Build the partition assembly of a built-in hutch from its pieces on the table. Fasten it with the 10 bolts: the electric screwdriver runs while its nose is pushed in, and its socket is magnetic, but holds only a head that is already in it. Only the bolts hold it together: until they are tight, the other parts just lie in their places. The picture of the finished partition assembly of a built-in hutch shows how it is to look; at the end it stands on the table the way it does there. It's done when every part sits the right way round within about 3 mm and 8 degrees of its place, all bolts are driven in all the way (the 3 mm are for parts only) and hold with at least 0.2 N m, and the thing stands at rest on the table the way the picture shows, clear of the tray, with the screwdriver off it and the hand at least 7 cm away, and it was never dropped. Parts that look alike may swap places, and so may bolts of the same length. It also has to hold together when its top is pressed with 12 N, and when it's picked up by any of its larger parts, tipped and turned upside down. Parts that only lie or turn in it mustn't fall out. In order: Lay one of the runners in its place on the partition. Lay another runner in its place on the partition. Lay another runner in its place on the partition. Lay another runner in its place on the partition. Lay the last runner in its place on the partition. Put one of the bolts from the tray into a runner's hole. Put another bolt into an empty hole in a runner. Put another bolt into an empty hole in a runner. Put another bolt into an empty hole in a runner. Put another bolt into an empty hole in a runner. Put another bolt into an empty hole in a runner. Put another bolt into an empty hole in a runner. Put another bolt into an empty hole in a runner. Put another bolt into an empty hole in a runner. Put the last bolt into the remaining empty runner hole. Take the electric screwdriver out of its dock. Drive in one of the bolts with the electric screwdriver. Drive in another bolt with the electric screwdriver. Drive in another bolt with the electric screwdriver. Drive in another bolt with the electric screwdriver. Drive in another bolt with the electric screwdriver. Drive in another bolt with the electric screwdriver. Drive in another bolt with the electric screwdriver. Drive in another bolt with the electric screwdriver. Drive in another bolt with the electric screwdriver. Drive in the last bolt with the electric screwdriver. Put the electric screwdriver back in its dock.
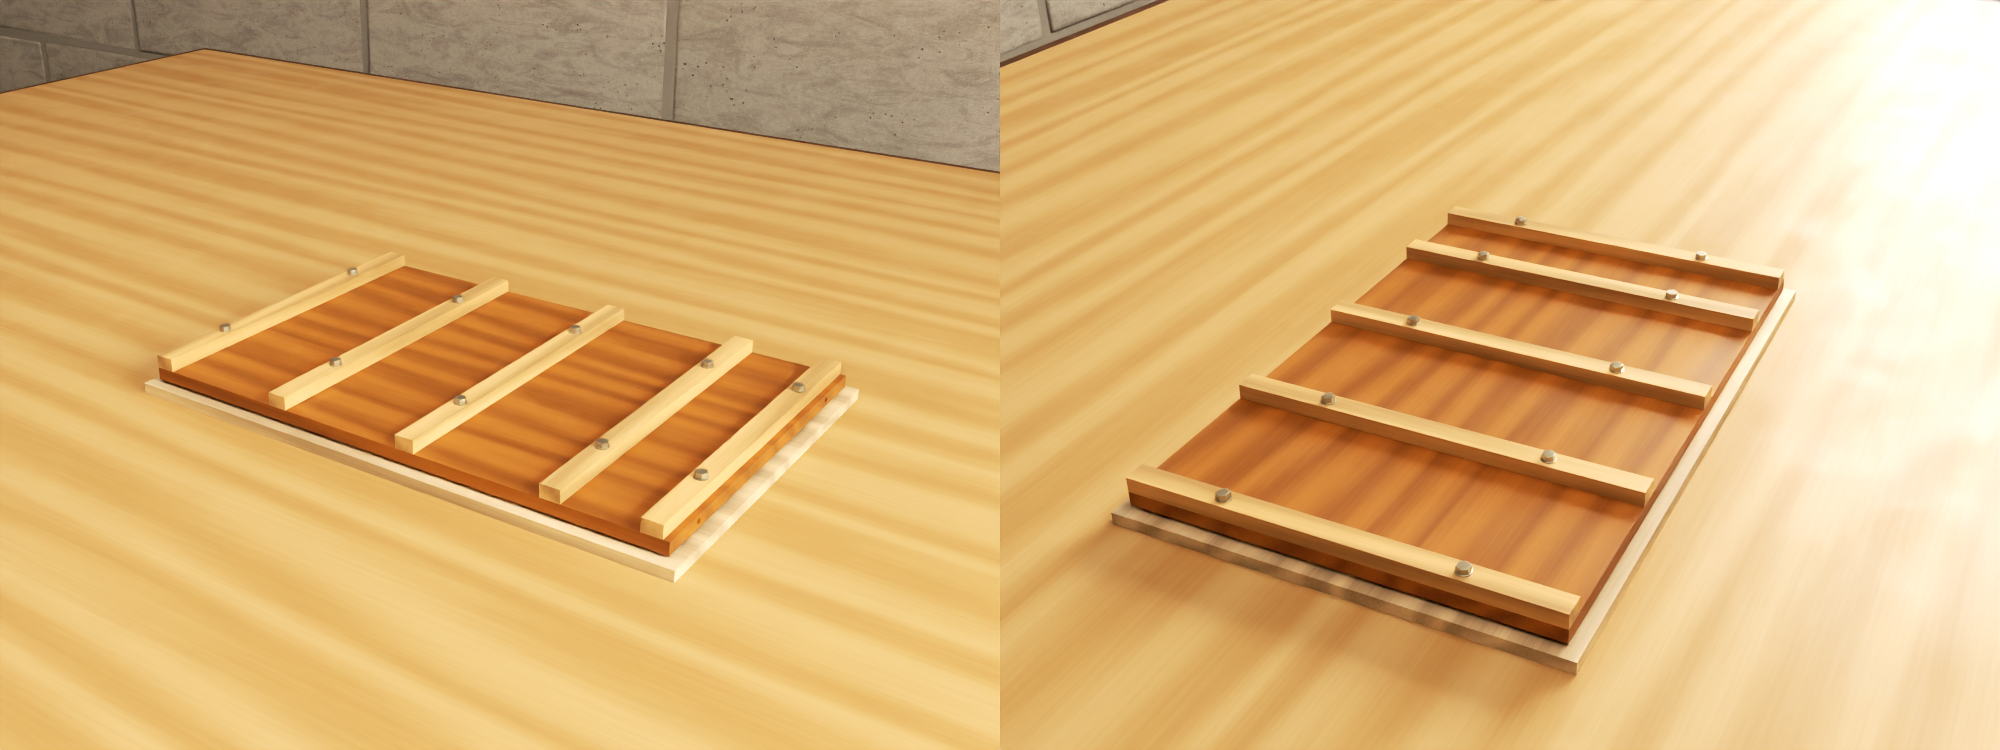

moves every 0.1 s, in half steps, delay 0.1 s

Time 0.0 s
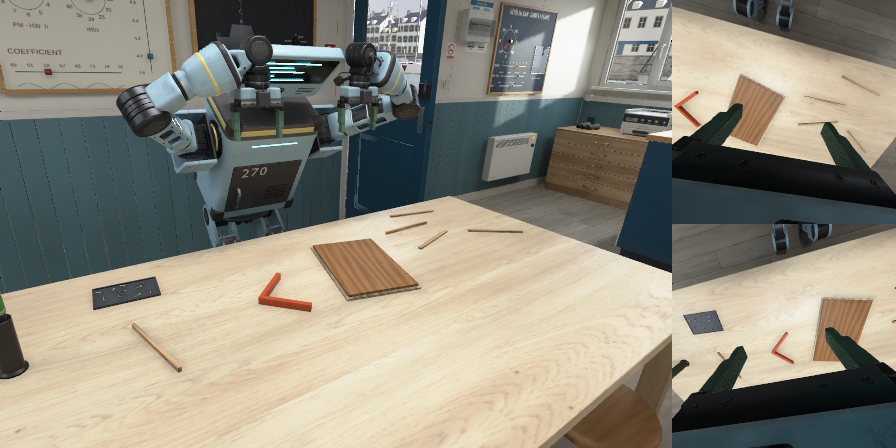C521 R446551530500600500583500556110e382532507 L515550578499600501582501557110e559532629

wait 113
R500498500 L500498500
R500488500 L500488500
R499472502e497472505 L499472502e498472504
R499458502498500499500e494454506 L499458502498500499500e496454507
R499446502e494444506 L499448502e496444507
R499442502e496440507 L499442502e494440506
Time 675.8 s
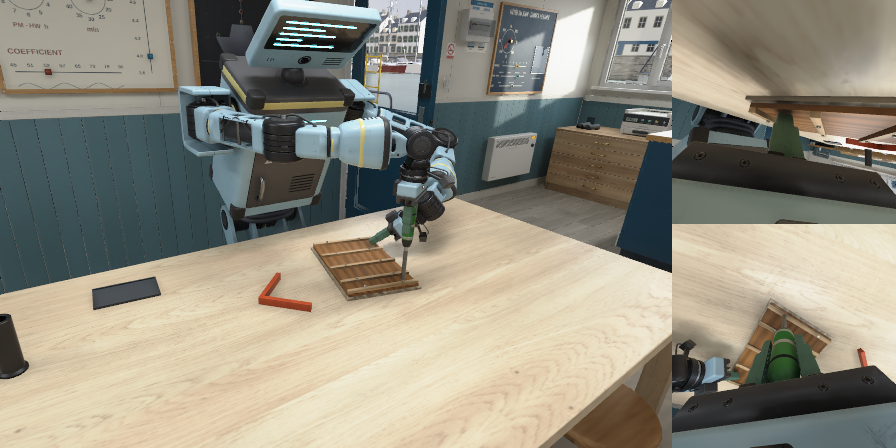C521 R544597489500600500456499410030e467543490 L528634552424564515481501402000e591566611

R500502500
hold
R498502499
R497502496
hold
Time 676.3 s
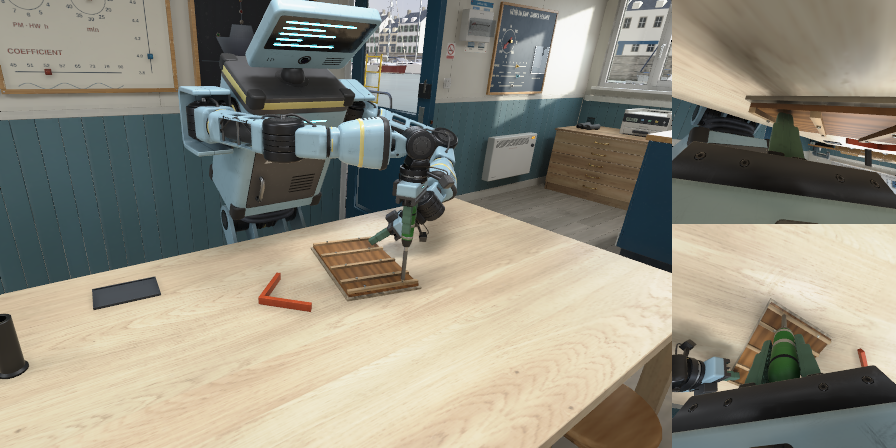C521 R544597489500600500456500410030e467543490 L528634552424564515481501402000e591566611

R500502496
R502502496
R505502498
R507502499
R506502501
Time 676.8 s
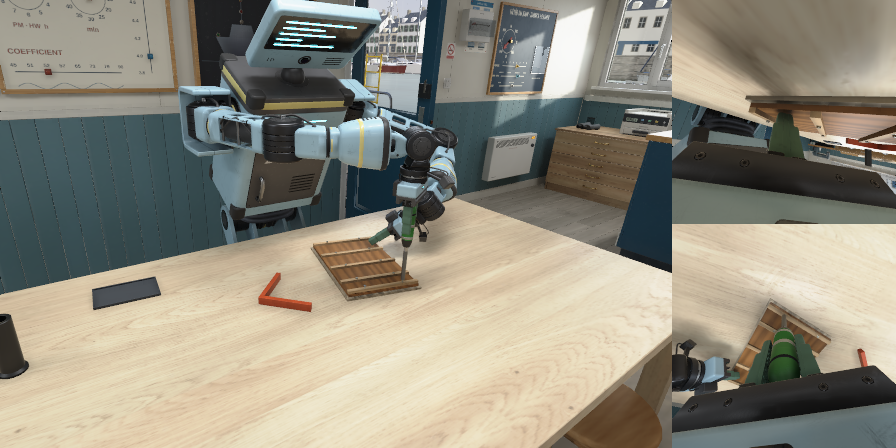C521 R544597489499600500456500410030e468543491 L528634552424564515481501402000e591566611

R504502502
R501502503
R499502502
R496502500
R496502498
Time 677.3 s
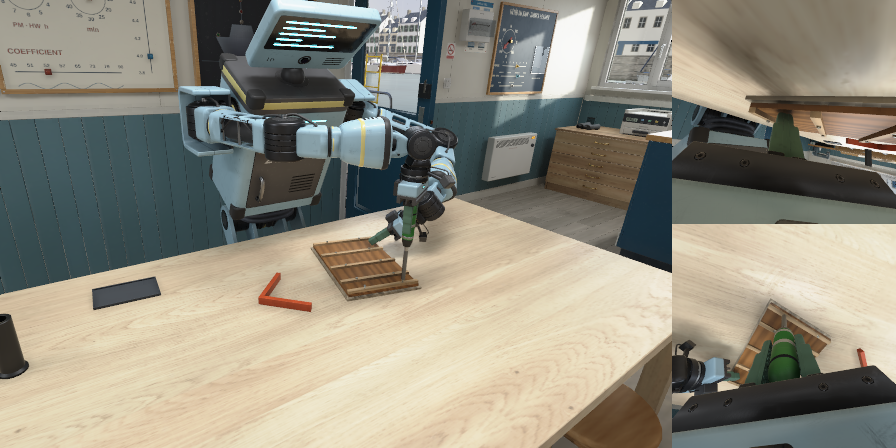C521 R544597489499600499456499410030e468543491 L528634552424564515481501402000e591566611

R497502496
R500502496
R502500496
R503500499
R502500501
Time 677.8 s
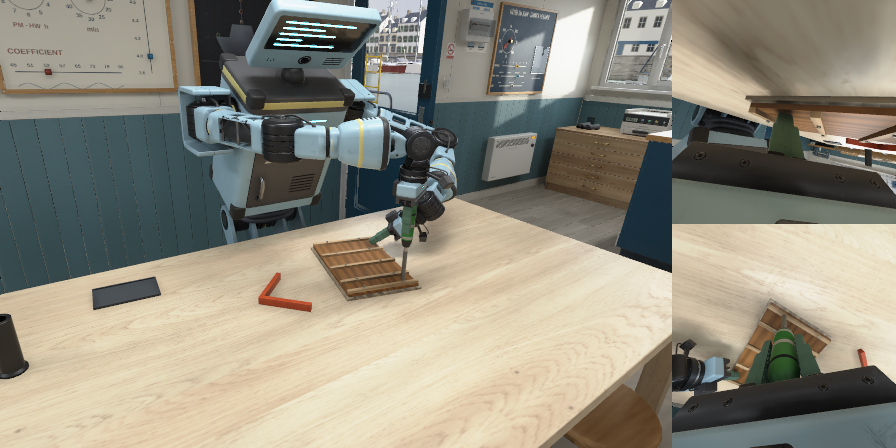C521 R544597489500600500456500410030e467543490 L528634552424564515481501402000e591566611

R502500501
hold
hold
hold
hold
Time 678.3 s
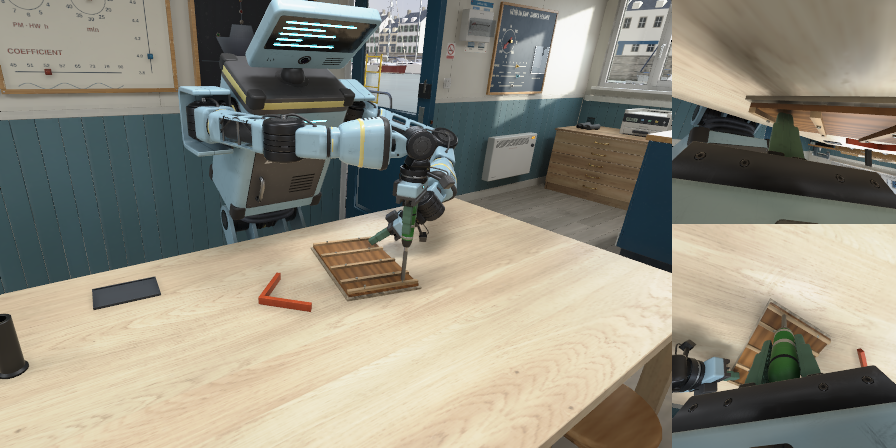C521 R544597489499600500456499410030e467543490 L528634552424564515481501402000e591566611

hold
hold
hold
hold
hold
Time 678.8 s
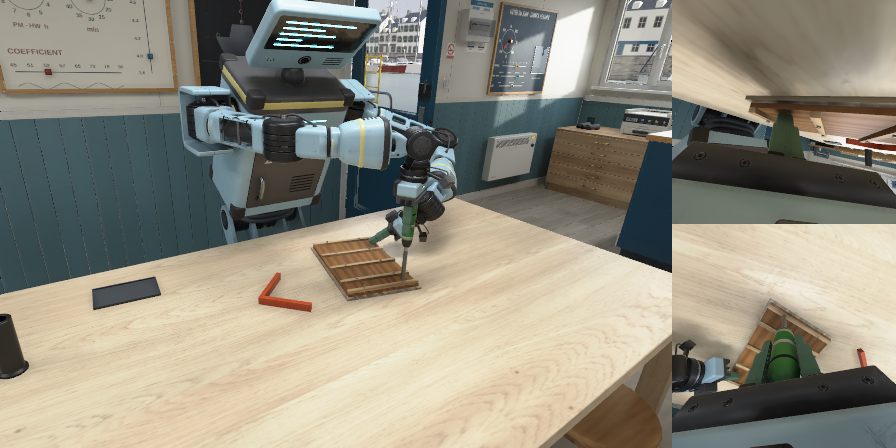C521 R544597489499600500456499410030e467543490 L528634552424564515481501402000e591566611

hold
R503502499
hold
hold
R501498498
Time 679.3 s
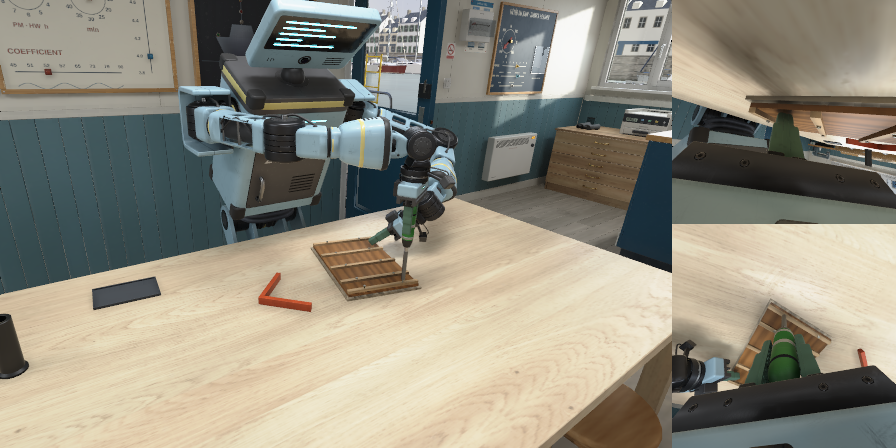C521 R544598489499600500456499410030e468543491 L528634552424564515481501402000e591566611

R499498497
hold
R498500499
R499500502
R501498503
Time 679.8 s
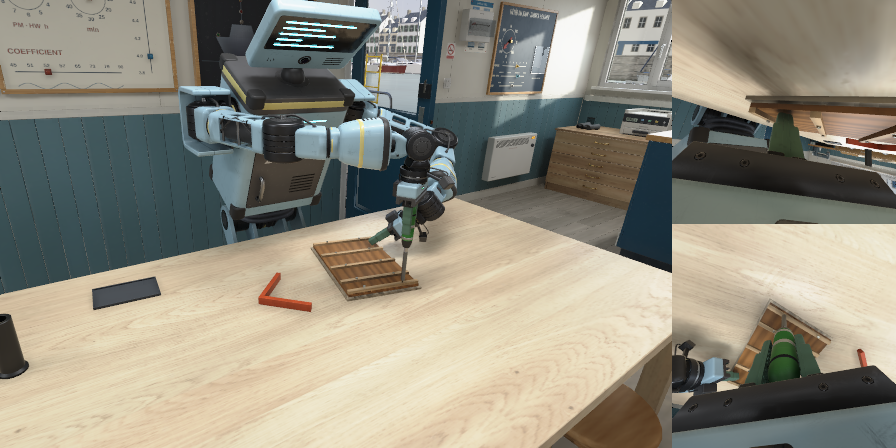C521 R544598489500600500456500410030e467543490 L528634552424564515481501402000e591566611

R503498504
R505498503
hold
R505500498
hold
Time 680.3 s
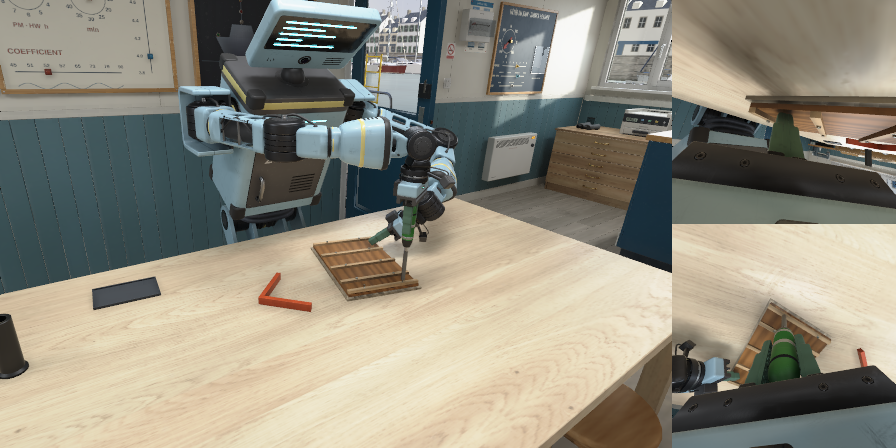C521 R544597489499600499456499410030e468543491 L528634552424564515481501402000e591566611

R502500496
R500500496
R497500494
R496498498
R496498500
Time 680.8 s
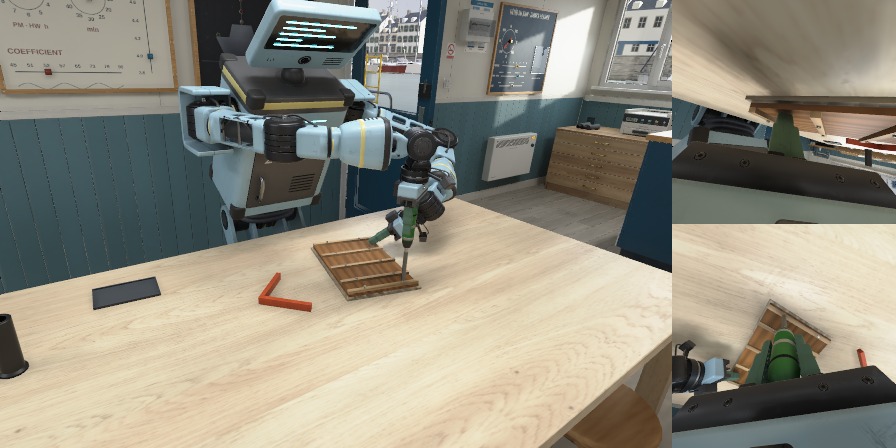C521 R545598488499600500456500410030e468543491 L528634552424564515481501402000e591566611

R498500504
R501500503
R504500502
hold
R504498497
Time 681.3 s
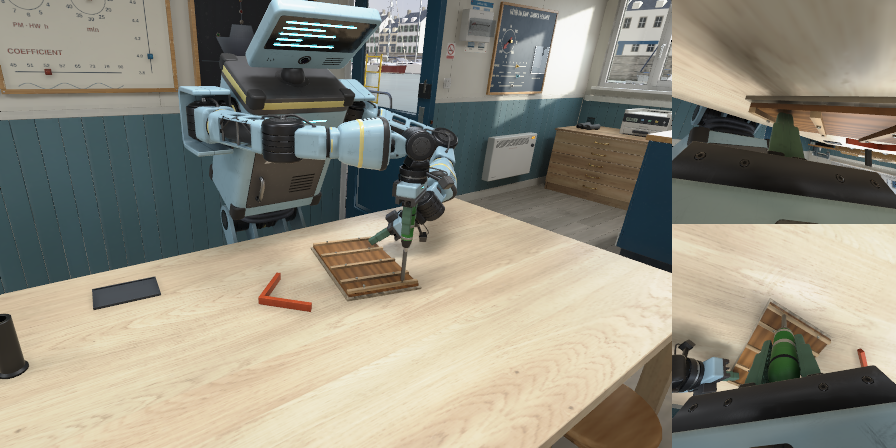C521 R544598489500600500456499410030e467543490 L528634552424564515481501402000e591566611

hold
hold
R500500500
hold
hold
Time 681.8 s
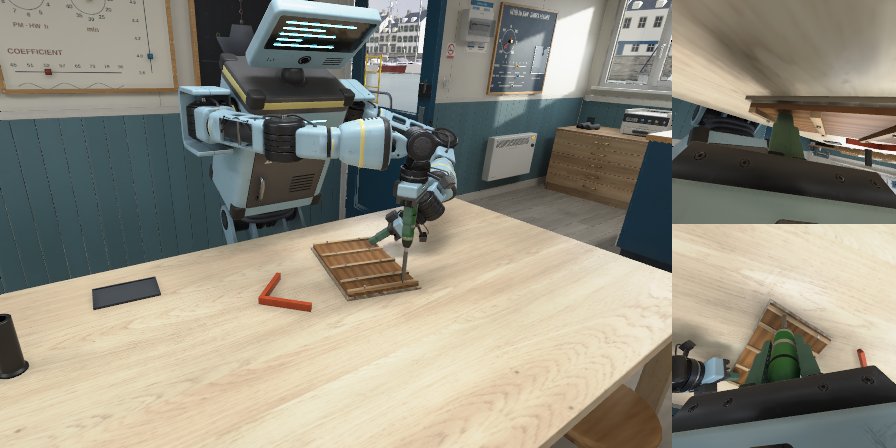C521 R544598489499600500456499410030e468543491 L528634552424564515481501402000e591566611

hold
hold
hold
hold
hold
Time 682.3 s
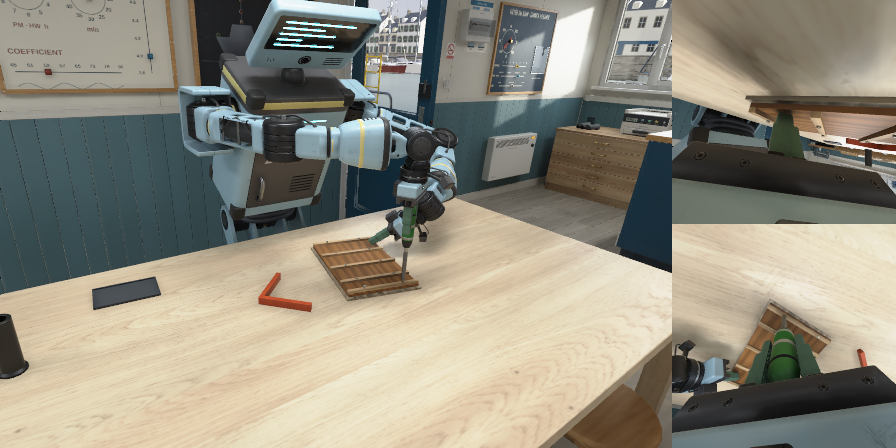C521 R544598489500600500456499410030e467543490 L528634552424564515481501402000e591566611

hold
hold
hold
hold
hold
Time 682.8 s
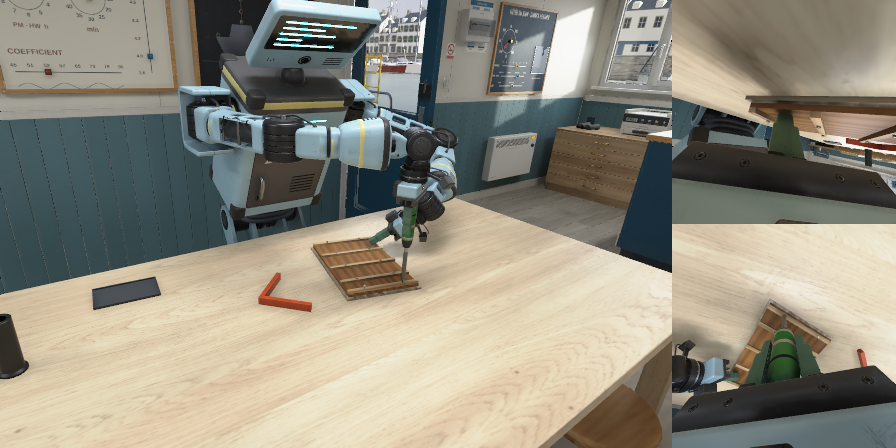C521 R544598489500600500456499410030e467543490 L528634552424564515481501402000e591566611

hold
hold
R502502501
R502506501
R500506500
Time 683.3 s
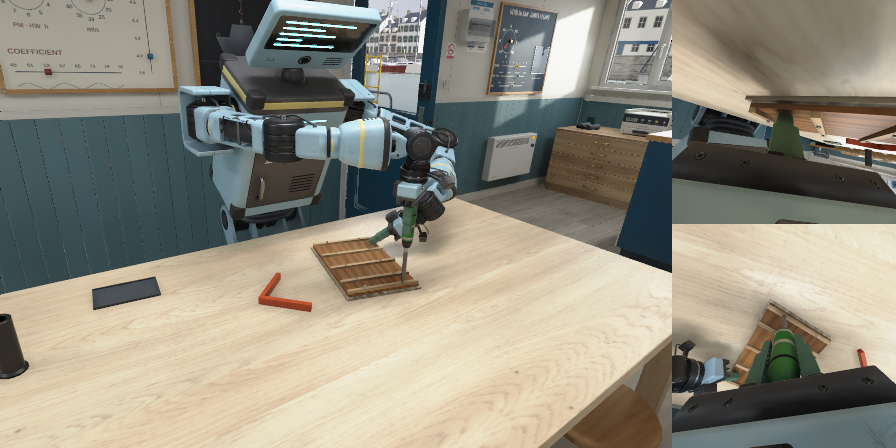C521 R544598489500600500456499410030e468543490 L528634552424564515481501402000e591566611

R501508498
R501510498
R501512498
R501514498
R501514498
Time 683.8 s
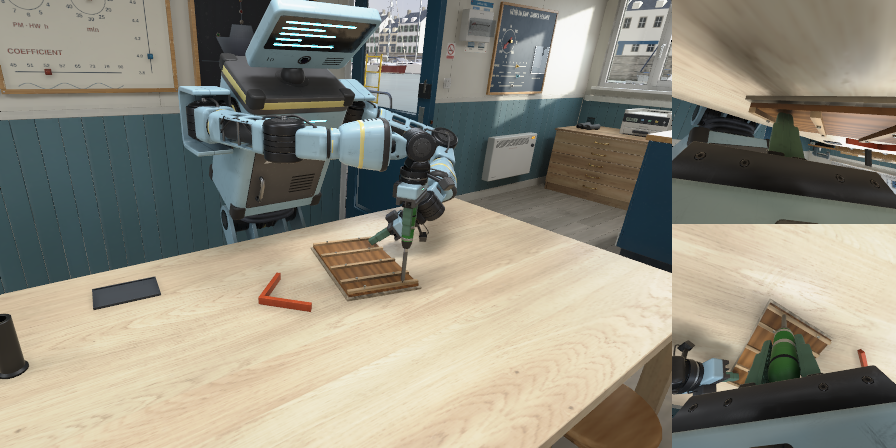C521 R544598489499600500456499410030e468543491 L528634552425564515481501402000e591566611

R500514500
hold
R501512498
hold
hold
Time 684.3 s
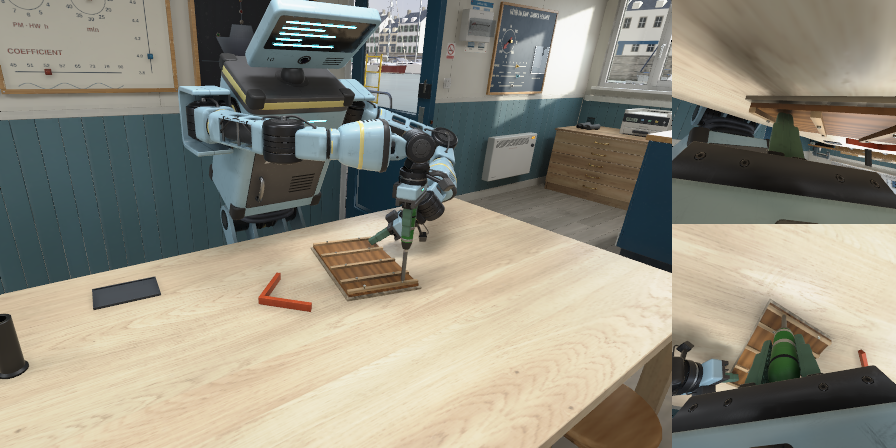C521 R544599489500600499456499410030e467544490 L528634552425564515481501402000e591566611

R503512499
hold
hold
R501512498
hold
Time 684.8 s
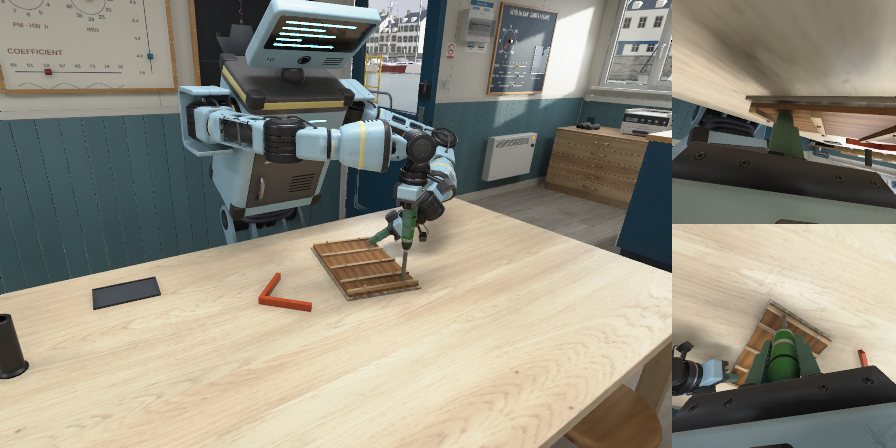C521 R544599489499600499457499410030e468544491 L528634552424564515481501402000e591566611

hold
R500512500
hold
R501512498
R501512498
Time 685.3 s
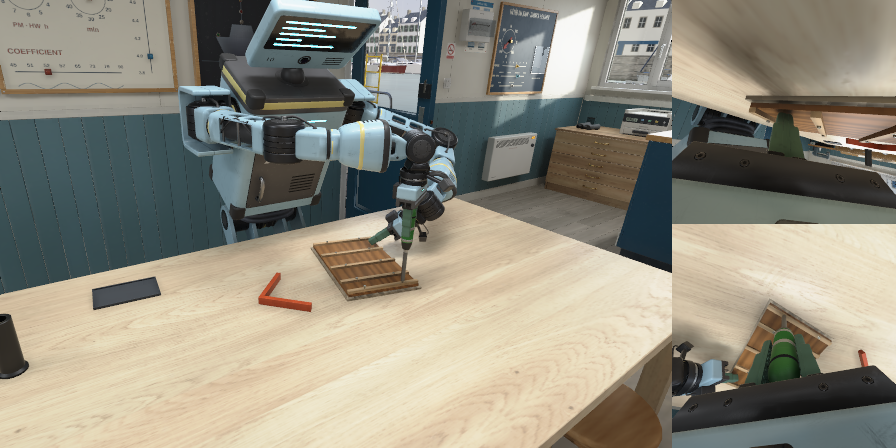C521 R544599489499600499457499410030e468544491 L528634552424564515481501402000e591566611

hold
hold
hold
hold
hold
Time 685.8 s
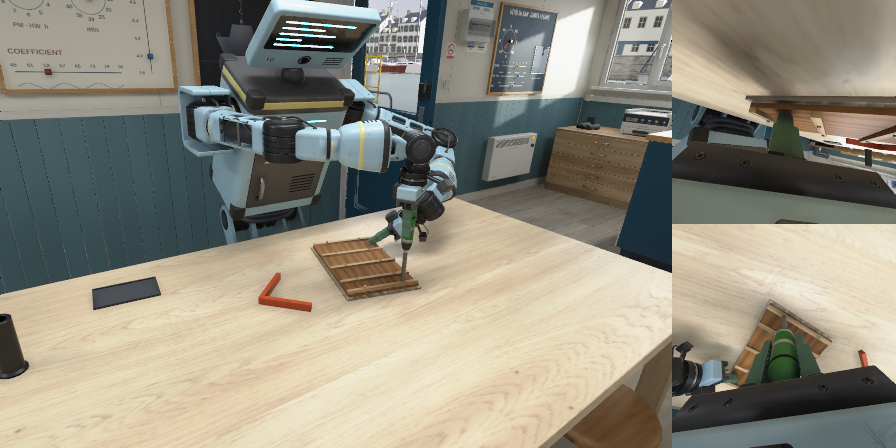C521 R544599489499600499457499410030e468544491 L528634552424564515481501402000e591566611

R503512499
hold
R500512500
R500512500
hold
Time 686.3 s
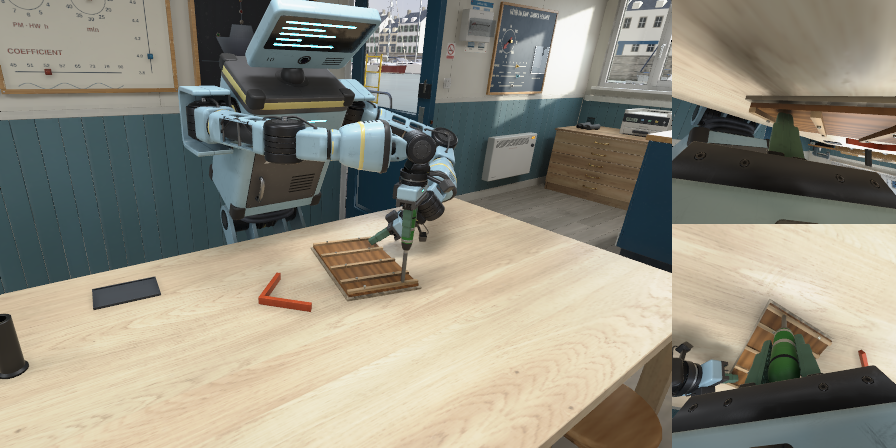C521 R544599489499600499457499410030e468544491 L528634552424564515481501402000e591566611

R501512498
hold
hold
hold
R500514500
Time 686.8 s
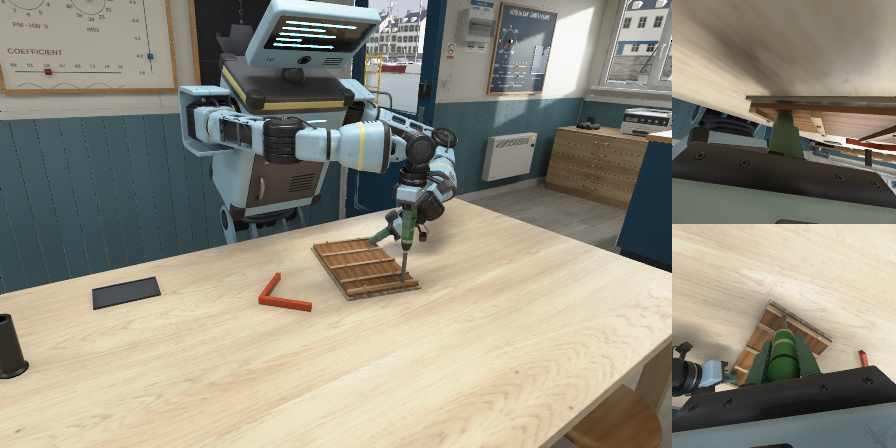C521 R544600489499600499457499410030e468544491 L528634552425564515481501402000e591566611

hold
hold
hold
hold
hold
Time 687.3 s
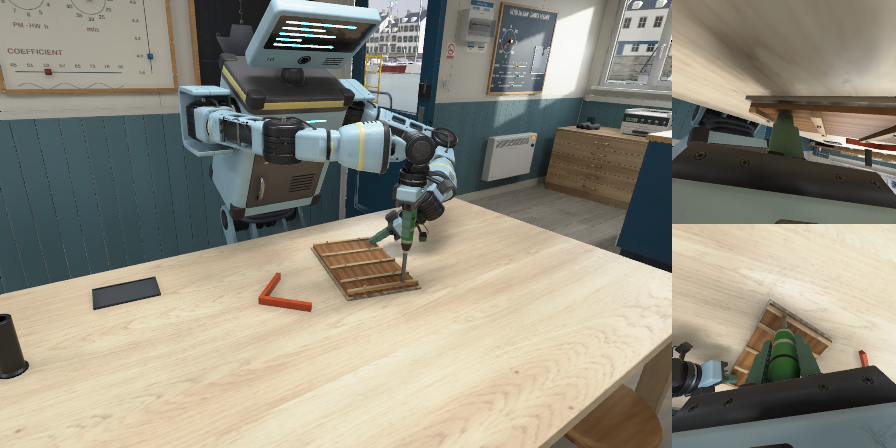C521 R544600489500600499456499410030e467544490 L528634552425564515481501402000e591566611

hold
R503514499
hold
hold
hold
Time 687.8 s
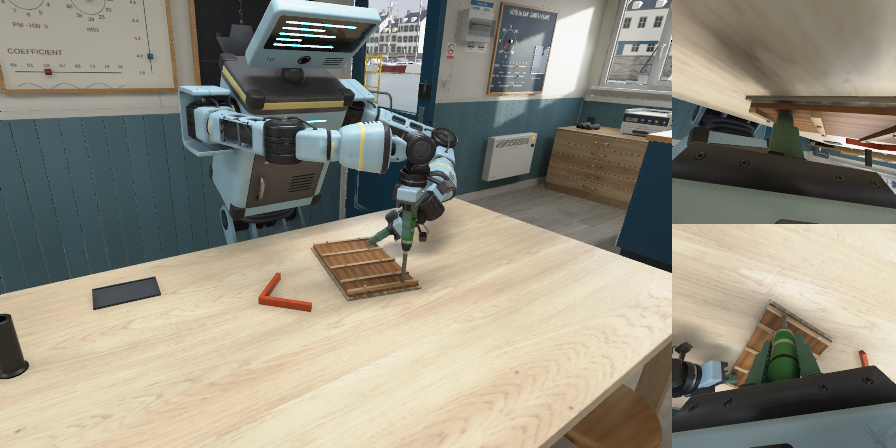C521 R544600489499600499456499410030e468544491 L528634552425564515481501402000e591566611

hold
R501514498
hold
hold
hold
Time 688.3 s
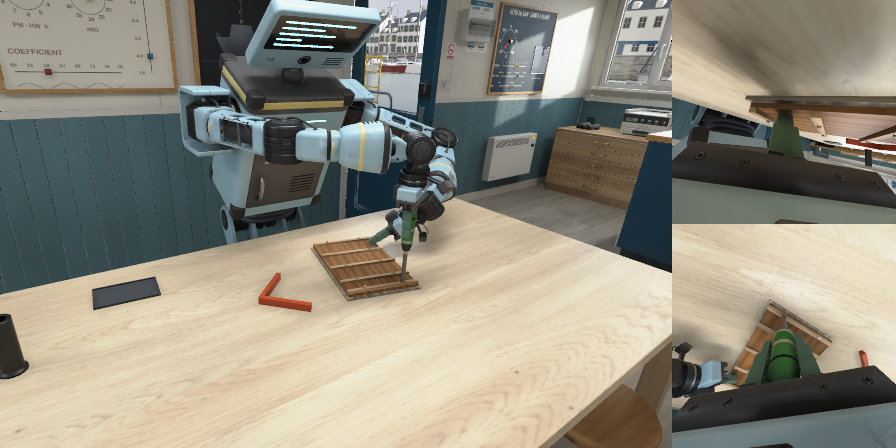C521 R544600489499600499457499410030e468544491 L528634552425564515481501402000e591566611

hold
hold
hold
hold
hold
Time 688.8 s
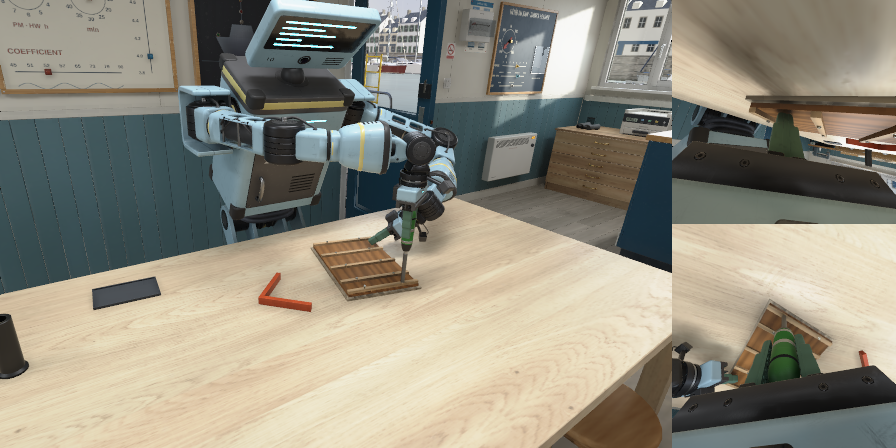C521 R544600489499600499457499410030e468544491 L528634552425564515481501402000e591566611

hold
hold
hold
hold
hold
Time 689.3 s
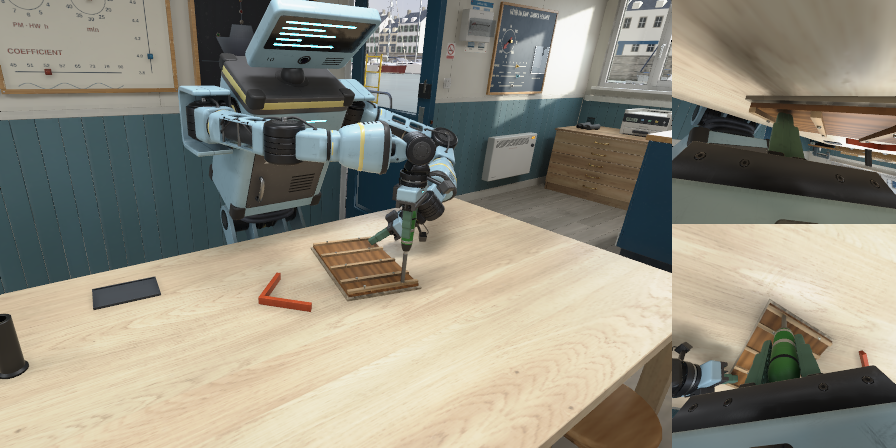C521 R544600489499600499457499410030e468544491 L528634552425564515481501402000e591566611

hold
hold
hold
hold
hold
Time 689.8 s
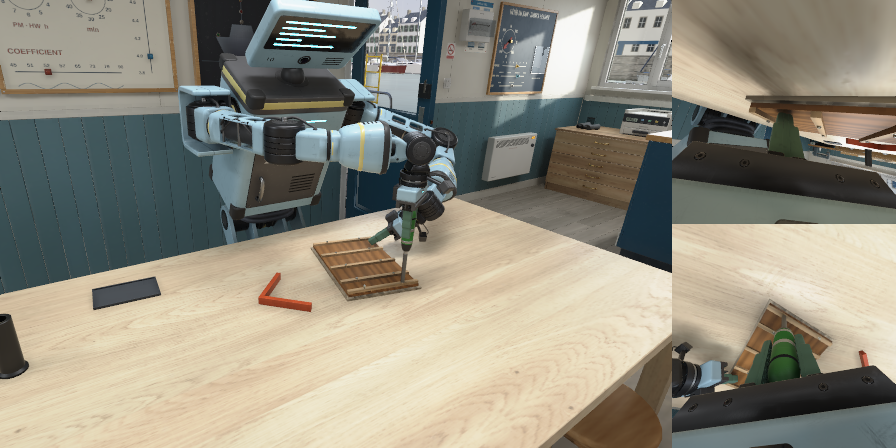C521 R544600489499600499457499410030e468544491 L528634552425564515481501402000e591566611

hold
R501510498
R501506498
R501498498
R501486498
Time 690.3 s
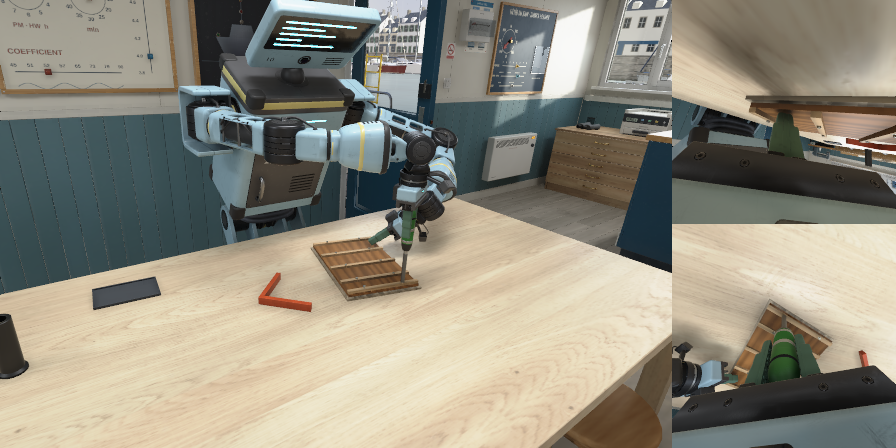C521 R544600489499600499457499410030e468544491 L528634552424564515481501402000e591566611

R501478498
R501468498
R488474496
R470486488
R450494480
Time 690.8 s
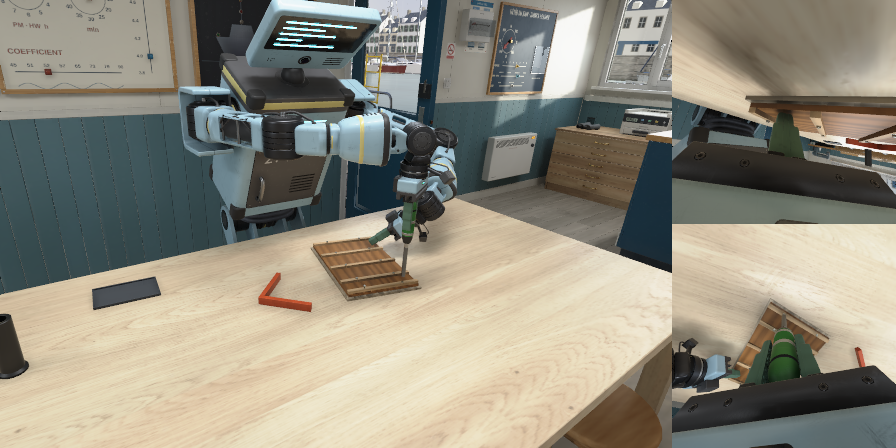C521 R544595488500600500456499410030e466541489 L528634552424564515481501402000e591566611

R433500473
R425504471
R425508471
R435510477
R456510485
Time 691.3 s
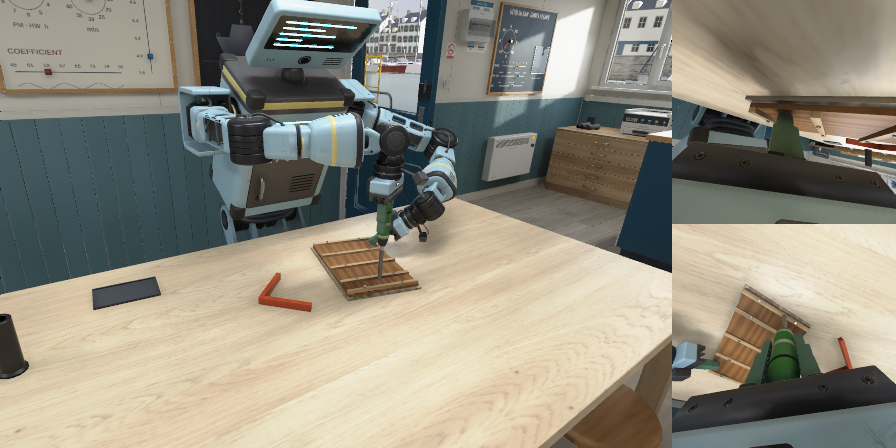C521 R526594481500600499456499410030e449542475 L528634552424564515481501402000e591566611

R477508492
R493504496
hold
hold
R500500500
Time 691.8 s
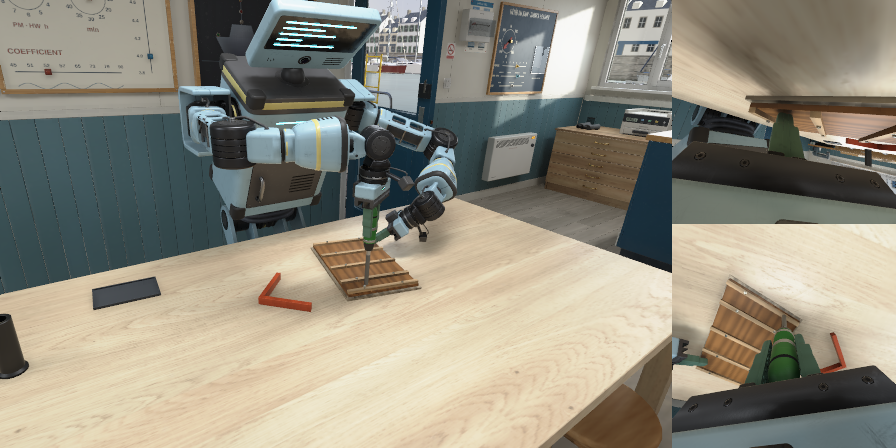C521 R519596479500600500456499410030e443543472 L528634552424564515481501402000e591566611

hold
hold
hold
hold
hold
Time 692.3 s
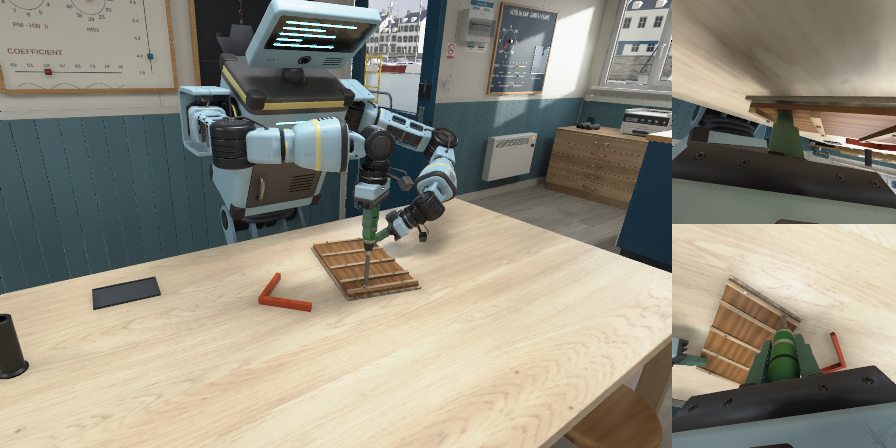C521 R519596479500600500456499410030e443543472 L528634552424564515481501402000e591566611

hold
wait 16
R499502502
R496504503e496496498
R497506501
R500504500
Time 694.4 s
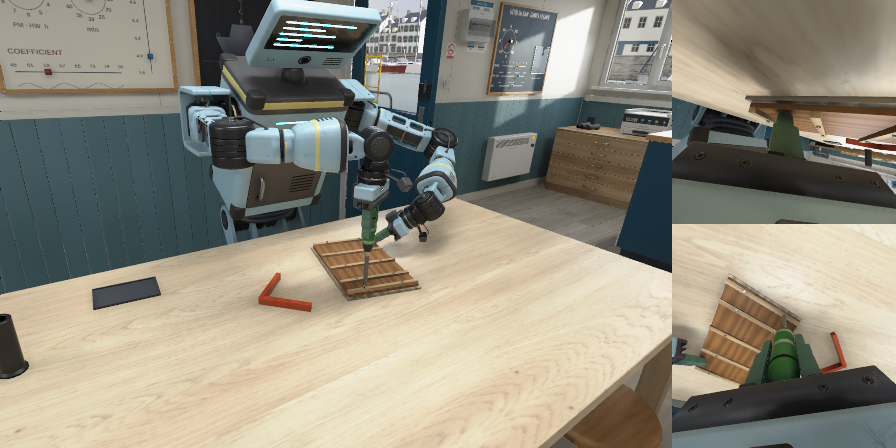C521 R519597479500600499456499410030e442543472 L528634552424564515481501402000e591566611

hold
R502502501
hold
R502500501
R504498502
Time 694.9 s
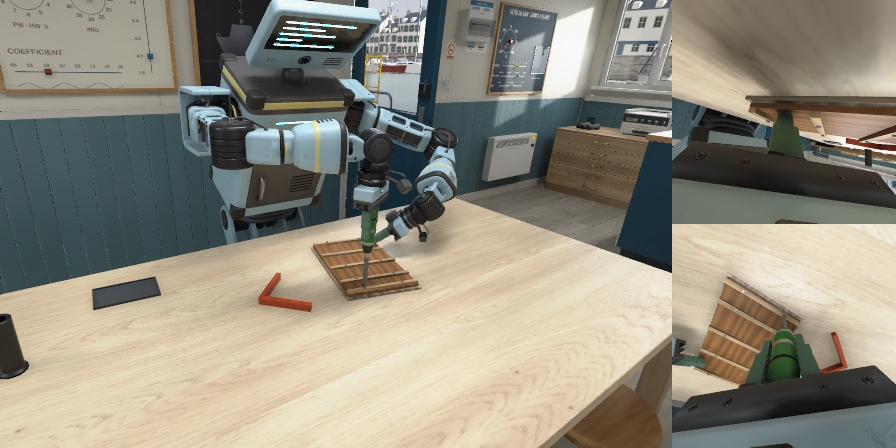C521 R519598480499600500456499410030e442543472 L528634552424564515481501402000e591566611

hold
R501500503
R498500504
R496500503
R496498498
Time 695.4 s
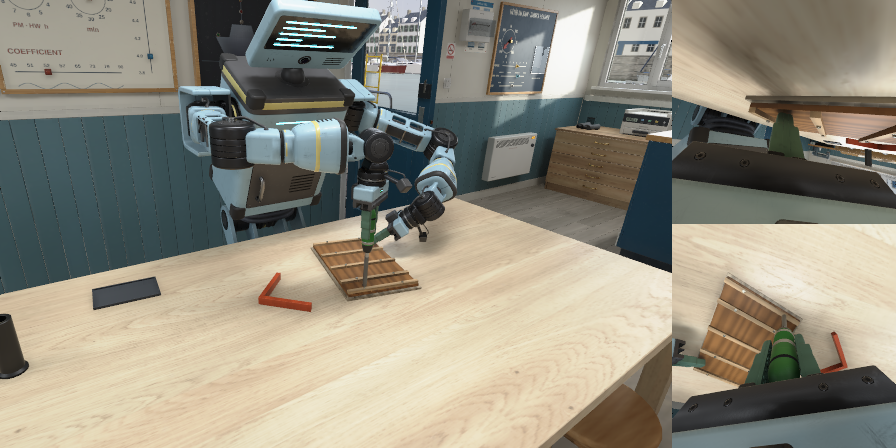C521 R518598480499600499456499410030e442543472 L528634552424564515481501402000e591566611

R497498496
R500500496
R502500496
R504500497
R504498500
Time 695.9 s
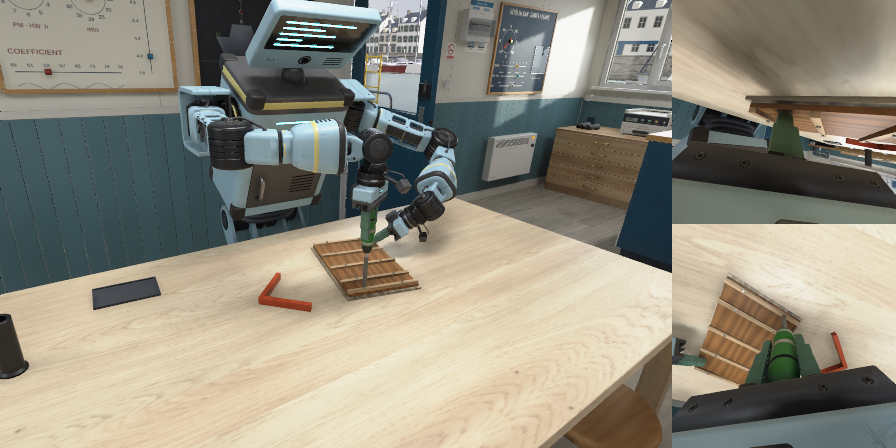C521 R518598479500600500456500410030e441543472 L528634552424564515481501402000e591566611

R504500502
R504500502
R503500504
R499500502
R497500501
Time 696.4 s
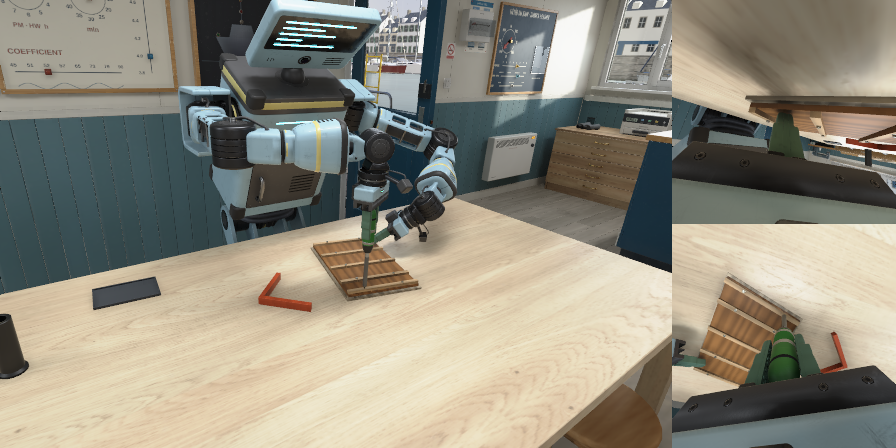C521 R519598480499600499456499410030e443543472 L528634552424564515481501402000e591566611

R498500499
R499498497
hold
hold
hold
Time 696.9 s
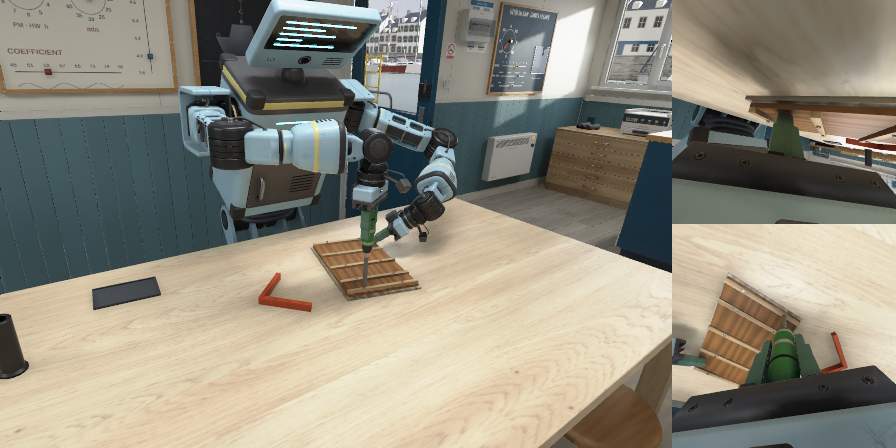C521 R518598480500600500456500410030e442543472 L528634552424564515481501402000e591566611

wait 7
R502500501
R502502501
R501504498
R501506498
R502508501
R502510501
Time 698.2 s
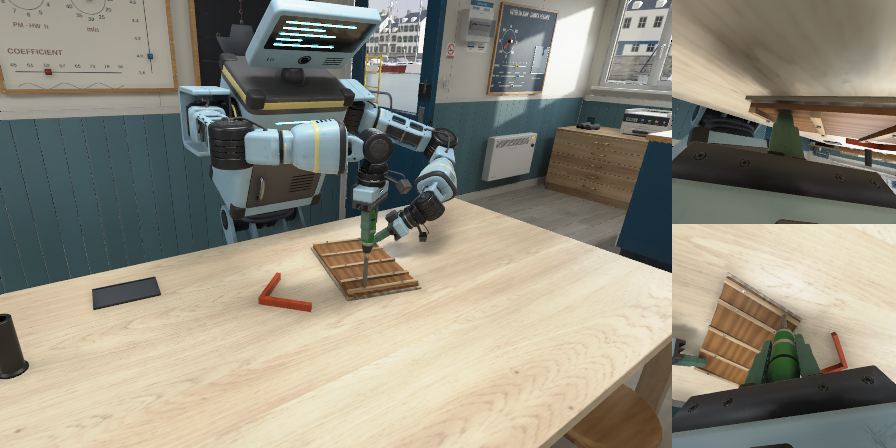C521 R518598480500600500456500410030e442543472 L528634552424564515481501402000e591566611

R500512500
R500514500
R500516500
hold
hold
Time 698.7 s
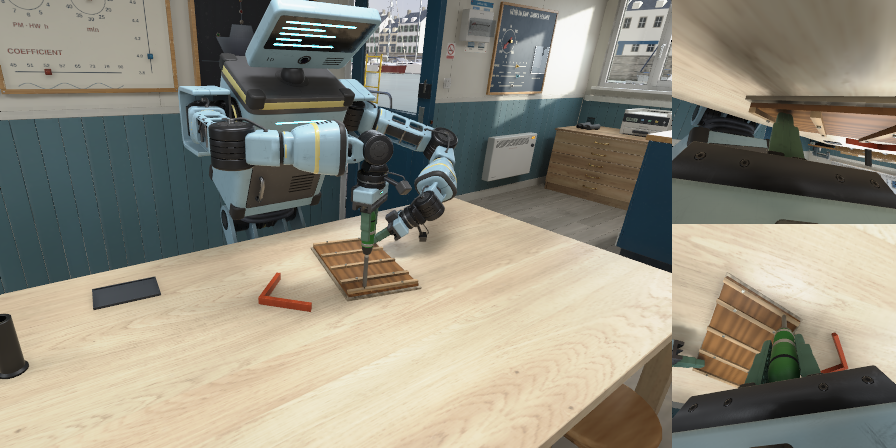C521 R518599480500600499456499410030e442544472 L528634552425564515481501402000e591566611

hold
hold
hold
hold
R503512499
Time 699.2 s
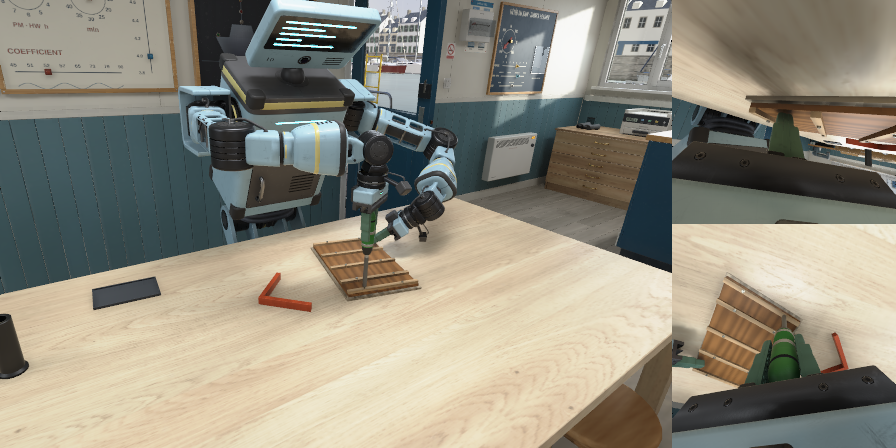C521 R518599480500600499456499410030e442544472 L528634552424564515481501402000e591566611

hold
R500512500
hold
hold
hold
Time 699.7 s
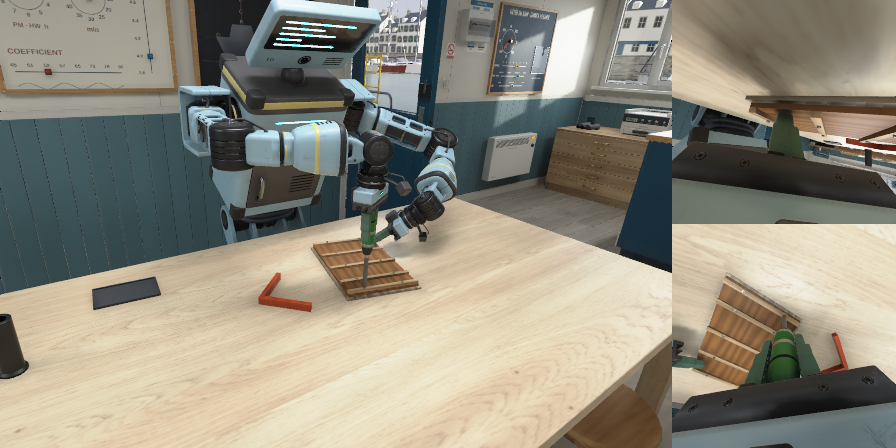C521 R518599480500600499456499410030e442544472 L528634552424564515481501402000e591566611

R501512498
hold
R500514500
hold
hold
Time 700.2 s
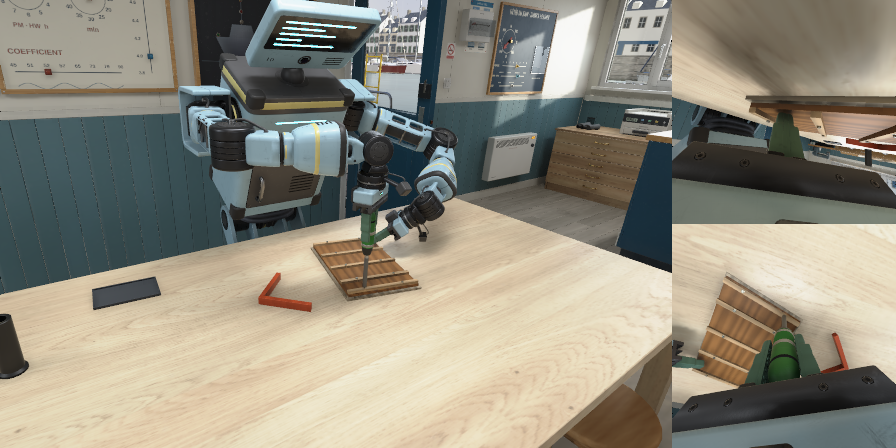C521 R518599480500600499456499410030e442544472 L528634552425564515481501402000e591566611

hold
R501512498
hold
R501512498
hold
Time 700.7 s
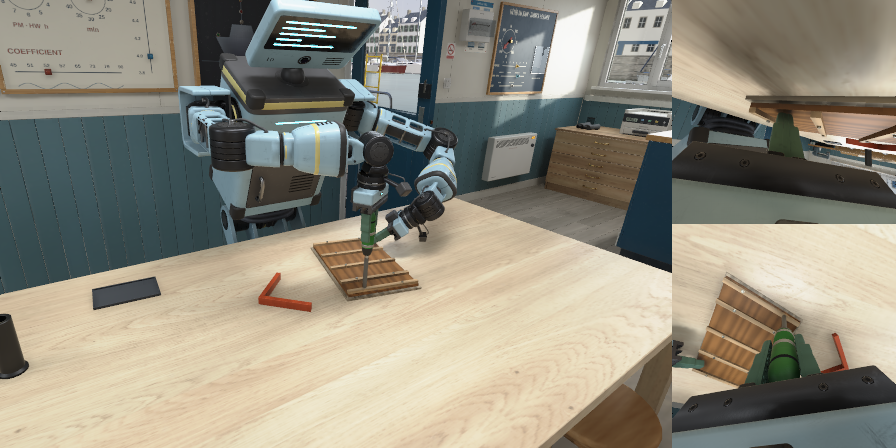C521 R518600480499600500456499410030e442544472 L528634552424564515481501402000e591566611

hold
R500512500
hold
R499514497
hold
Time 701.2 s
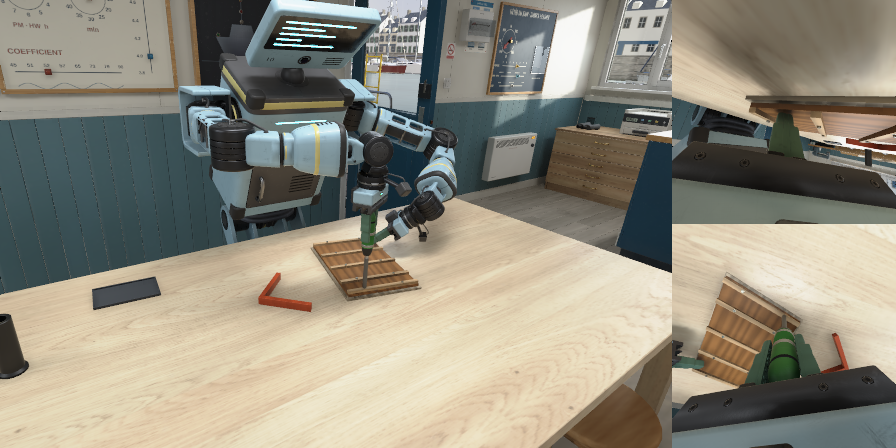C521 R518600480500600499456499410030e442544472 L528634552425564515481501402000e591566611

R500514500
hold
hold
hold
R501514498
